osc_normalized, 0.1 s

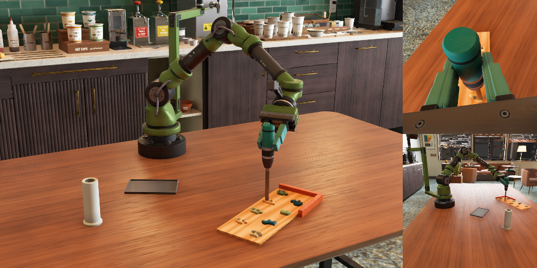R 435 -318 174, -13 -85 -51, -99 16 -2, 33. Camera 664 -1599 605, -29 91 -30, 95 31 0

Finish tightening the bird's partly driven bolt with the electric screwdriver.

[0.000, 0.000, 0.000, 0.000, 0.000, 0.000, 1.00]
